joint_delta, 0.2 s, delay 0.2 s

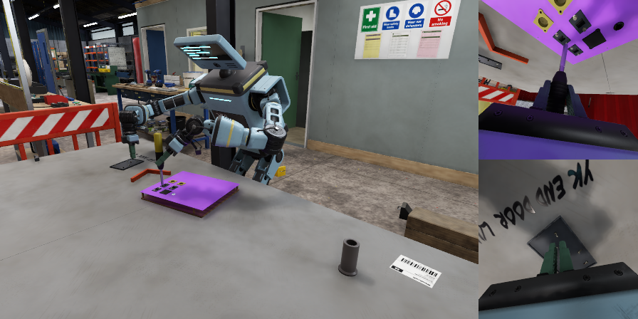R joints 95 45 -69 91 -107 93 -131, 555 -281 42, 0 0 -100, 12 99 0, 7. L joints 89 44 -56 98 68 -58 2, 642 171 144, 52 -49 -70, 68 73 0, 30. Torso joints 370. Base. Camera 1184 1174 523, -66 -68 -32, -71 70 0

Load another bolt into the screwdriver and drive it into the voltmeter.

R500500500501500500500502 L497502501503499502500470 B500500500
